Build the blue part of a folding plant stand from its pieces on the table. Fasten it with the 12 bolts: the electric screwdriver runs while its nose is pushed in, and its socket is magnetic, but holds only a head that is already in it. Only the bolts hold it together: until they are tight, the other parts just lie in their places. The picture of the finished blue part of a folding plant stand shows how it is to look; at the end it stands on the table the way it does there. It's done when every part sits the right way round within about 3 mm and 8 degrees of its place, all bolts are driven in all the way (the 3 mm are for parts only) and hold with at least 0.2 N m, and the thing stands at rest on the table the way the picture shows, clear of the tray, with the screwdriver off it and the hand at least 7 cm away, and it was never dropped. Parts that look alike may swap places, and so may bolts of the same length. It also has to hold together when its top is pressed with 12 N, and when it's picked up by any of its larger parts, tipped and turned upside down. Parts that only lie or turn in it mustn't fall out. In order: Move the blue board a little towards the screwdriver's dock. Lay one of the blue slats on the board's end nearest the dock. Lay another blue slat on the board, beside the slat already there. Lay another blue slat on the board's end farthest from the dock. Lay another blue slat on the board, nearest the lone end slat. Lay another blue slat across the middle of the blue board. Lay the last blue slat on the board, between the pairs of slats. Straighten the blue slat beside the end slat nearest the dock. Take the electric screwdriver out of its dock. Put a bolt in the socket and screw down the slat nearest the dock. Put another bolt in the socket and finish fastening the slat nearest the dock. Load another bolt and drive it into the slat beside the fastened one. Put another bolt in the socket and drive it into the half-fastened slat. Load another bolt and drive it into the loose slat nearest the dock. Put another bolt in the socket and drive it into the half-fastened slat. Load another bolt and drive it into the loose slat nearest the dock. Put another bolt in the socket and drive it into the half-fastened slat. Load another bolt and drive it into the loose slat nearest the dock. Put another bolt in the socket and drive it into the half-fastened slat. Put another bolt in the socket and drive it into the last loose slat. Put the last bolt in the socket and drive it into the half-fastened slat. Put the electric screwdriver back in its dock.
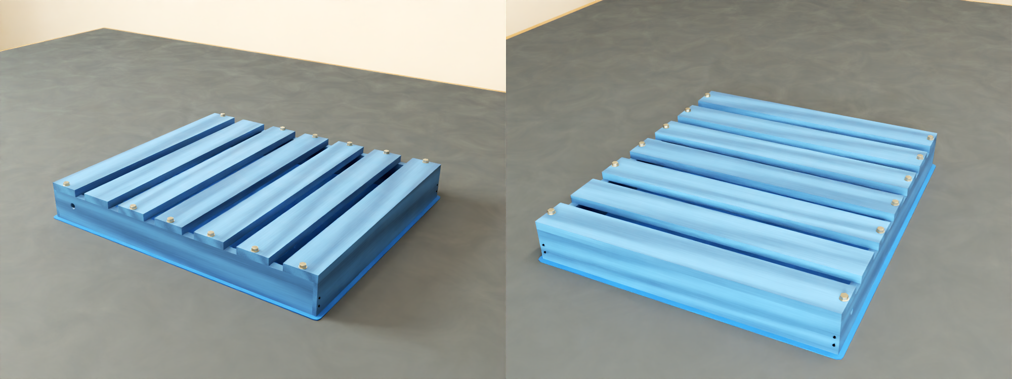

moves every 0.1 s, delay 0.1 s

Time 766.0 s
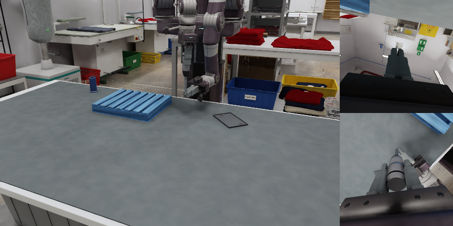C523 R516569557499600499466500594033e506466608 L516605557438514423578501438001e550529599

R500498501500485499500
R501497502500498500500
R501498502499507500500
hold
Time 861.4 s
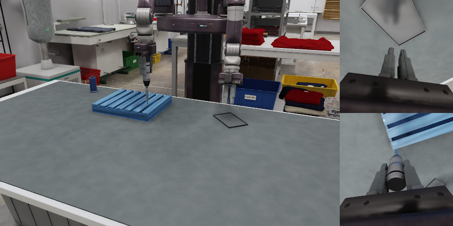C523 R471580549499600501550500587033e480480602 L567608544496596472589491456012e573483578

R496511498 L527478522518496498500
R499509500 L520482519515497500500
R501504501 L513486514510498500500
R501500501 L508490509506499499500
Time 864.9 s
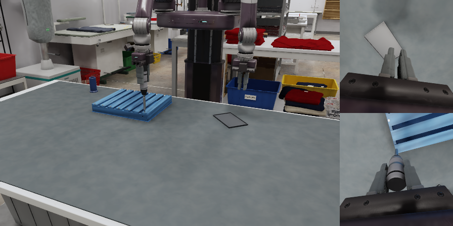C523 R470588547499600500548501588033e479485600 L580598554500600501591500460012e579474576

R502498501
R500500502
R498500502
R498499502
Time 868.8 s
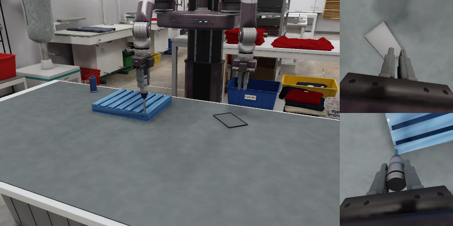C523 R470591547499600500548500588033e479489600 L580598554500600501591500460012e579474575

hold
hold
hold
R499503502
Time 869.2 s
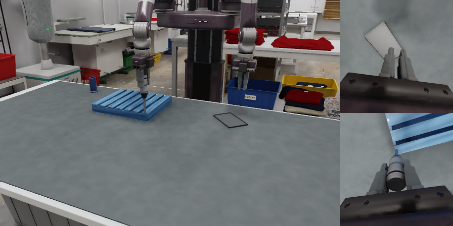C523 R470592547499600500548500588033e479489600 L580598554500600501591500460012e579474575

hold
R499503502
hold
R500503503
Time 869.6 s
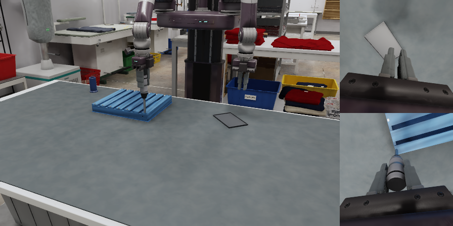C523 R470592547500600500548500588033e479489600 L580598554500600501591500460012e579474575

hold
R499503502
hold
hold
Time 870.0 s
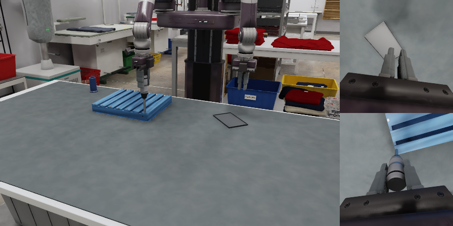C523 R470592547499600500548500588033e479489600 L580598554500600501591500460012e579474575

hold
hold
hold
hold
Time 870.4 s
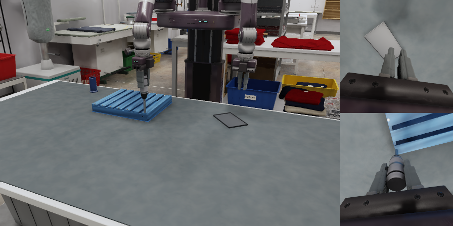C523 R470592547499600500548500588033e479489600 L580598554500600501591500460012e579474575

hold
hold
hold
hold
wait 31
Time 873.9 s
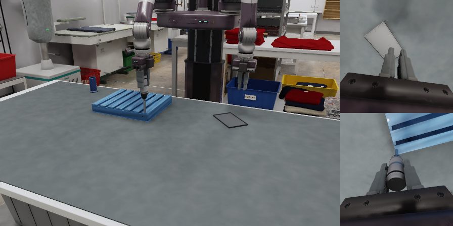C523 R470592547499600500548500588033e479489600 L580598554500600501591500460012e579474575

hold
hold
hold
hold
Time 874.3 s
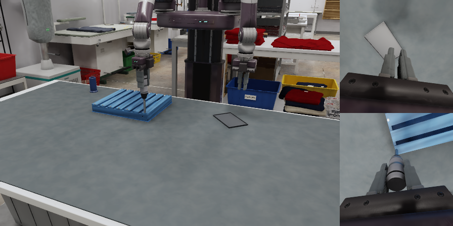C523 R470592547499600500548500588033e479489600 L580598554500600501591500460012e579474575

R500502502
R500500502
R499497502
R499494503
R498489505
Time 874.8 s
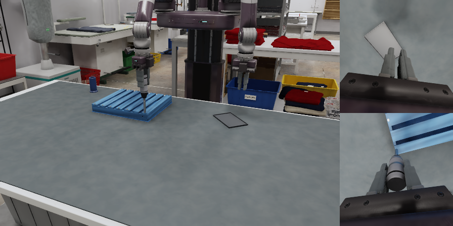C523 R470591547500600500548501588033e479488600 L580598554500600501591500460012e579474576

R495482507501502500500
R490481514501504501500
R486483520500505500500
R479486528500508500500
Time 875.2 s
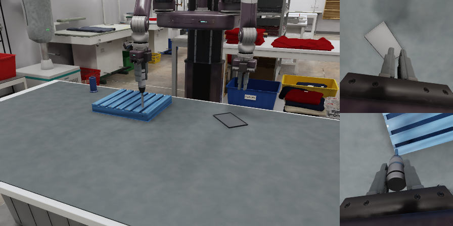C523 R466584553499600500552501585033e476478602 L580598554500600501591500460012e579474576

R473490534501510500500
R470493538501511500500
R470494540501512500500
R469494541500512500500
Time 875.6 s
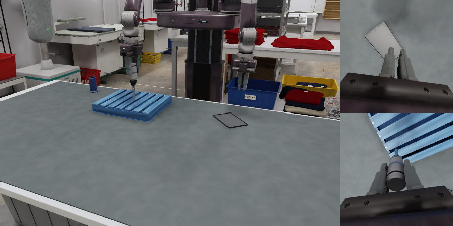C523 R454581568499600500566500575033e468469609 L579598554500600501591500460012e579474576

R469494541500512500500
R469495541501512500500
R469496541501512500500
R468496541501512500500
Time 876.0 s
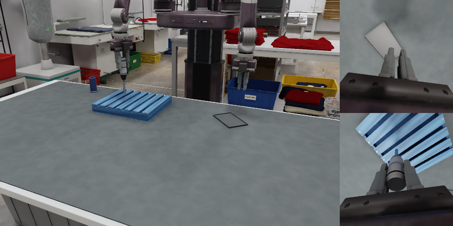C523 R440580586500600500579500562033e458462618 L579598554500600501591500460012e579474576

R468495541501512500500
R469496542501512500500
R469496541500512501500
R469495541500513501500
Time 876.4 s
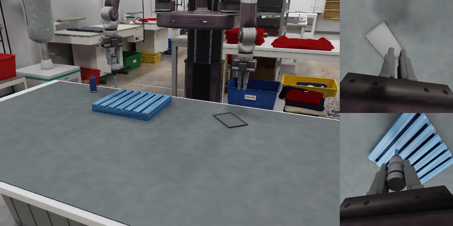C523 R426578604500600500589500546033e448459628 L579598554500600501591500460012e579474575

R469494541501513500500
R468493541501512500500
R467493541500512500500
R468493541500512501500
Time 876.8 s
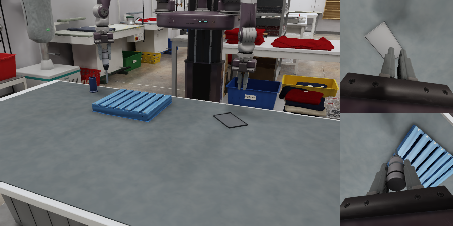C523 R412576622500600500596500529033e438457641 L579598554500600501591500460012e579474575

R468493541501512501500
R469494541501512500500
R469494541501512500500
R469495540501512501500
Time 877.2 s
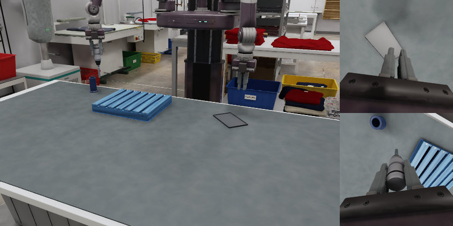C523 R398574640501600501599499511033e431457653 L579598554500600501591500460012e579474575

R470496537500512501500
R476497531500510500500
R481498526501507500500
R487500517501505501500
